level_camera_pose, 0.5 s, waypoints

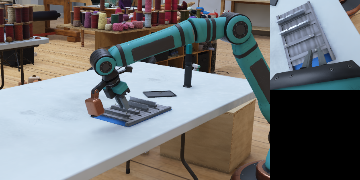R -31 509 1719, 37 86 35, 68 1 -73, 18. Base. Camera 572, 1 25 97, 100 -2 0
R492627680537586535568501427018 B500500500

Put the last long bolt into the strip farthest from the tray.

R492627680537586535568501427015
